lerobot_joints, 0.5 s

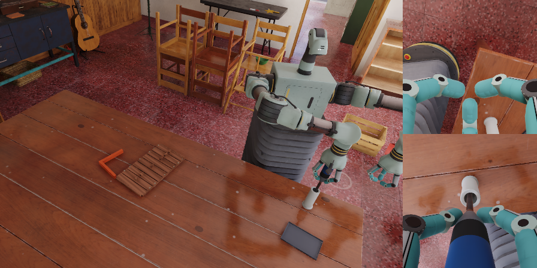R joints 106 3 -99 89 -106 100 23, 461 67 193, 1 -1 -100, -86 -50 0, 21, tips 0 -18 146, 17 8 146, -17 8 146. L joints 109 64 -107 118 -116 104 44, 417 330 161, 0 0 -100, 92 39 0, 14, tips 0 15 133, 13 -8 133, -13 -8 133. Torso joints 301. Base. Camera 1233 -444 997, -77 -1 -64, -7 99 8
{"right_j1.pos": 105.6, "right_j2.pos": 2.7, "right_j3.pos": -98.8, "right_j4.pos": 88.5, "right_j5.pos": -105.9, "right_j6.pos": 100.0, "right_j7.pos": 22.8, "right_grip.pos": 15, "right_thumb_x.pos": 0.0, "right_thumb_y.pos": -18.4, "right_thumb_z.pos": 145.6, "right_index_x.pos": 16.6, "right_index_y.pos": 8.5, "right_index_z.pos": 145.9, "right_middle_x.pos": -16.6, "right_middle_y.pos": 7.9, "right_middle_z.pos": 145.9, "left_j1.pos": 108.6, "left_j2.pos": 63.7, "left_j3.pos": -107.2, "left_j4.pos": 118.1, "left_j5.pos": -115.6, "left_j6.pos": 103.6, "left_j7.pos": 43.5, "left_grip.pos": 10, "left_thumb_x.pos": 0.0, "left_thumb_y.pos": 15.2, "left_thumb_z.pos": 132.6, "left_index_x.pos": 12.7, "left_index_y.pos": -7.8, "left_index_z.pos": 132.8, "left_middle_x.pos": -13.3, "left_middle_y.pos": -7.7, "left_middle_z.pos": 132.5, "t1.pos": 300.9, "forward.pos": 0.0, "left.pos": 0.0, "turn_left.pos": 0.0}

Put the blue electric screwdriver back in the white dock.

{"right_j1.pos": 99.3, "right_j2.pos": 2.4, "right_j3.pos": -101.8, "right_j4.pos": 89.8, "right_j5.pos": -110.1, "right_j6.pos": 94.9, "right_j7.pos": 26.9, "right_grip.pos": 4, "right_thumb_x.pos": -1.0, "right_thumb_y.pos": 0.6, "right_thumb_z.pos": 135.5, "right_index_x.pos": -12.5, "right_index_y.pos": -6.2, "right_index_z.pos": 124.9, "right_middle_x.pos": 11.3, "right_middle_y.pos": -6.3, "right_middle_z.pos": 125.9, "left_j1.pos": 108.6, "left_j2.pos": 63.8, "left_j3.pos": -107.2, "left_j4.pos": 118.1, "left_j5.pos": -115.6, "left_j6.pos": 103.7, "left_j7.pos": 43.6, "left_grip.pos": 10, "left_thumb_x.pos": 0.0, "left_thumb_y.pos": 14.9, "left_thumb_z.pos": 132.5, "left_index_x.pos": 12.1, "left_index_y.pos": -7.0, "left_index_z.pos": 132.7, "left_middle_x.pos": -13.3, "left_middle_y.pos": -7.8, "left_middle_z.pos": 132.5, "t1.pos": 301.0, "forward.pos": 0.0, "left.pos": 0.0, "turn_left.pos": 0.0}
